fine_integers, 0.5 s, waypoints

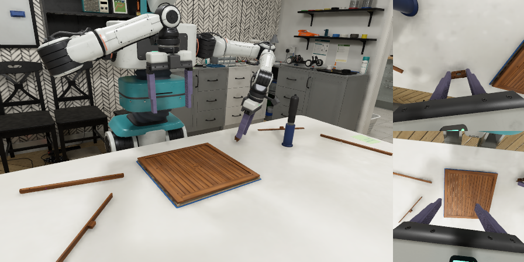R 367 -73 232, 2 4 -100, 5 100 5, 105. L 270 314 41, -23 -13 -96, 48 -88 0, 47. Base. Camera 1107 -431 457, -80 49 -35, 51 86 3
36731,-7330,23185,783,31240,705,10502,26979,31445,4111,29537,7575,-3938,4713,0,0,0

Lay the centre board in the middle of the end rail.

38239,-3319,21810,6123,29295,5571,5074,29204,26550,8563,27479,9094,-5804,3727,-47,-5,0
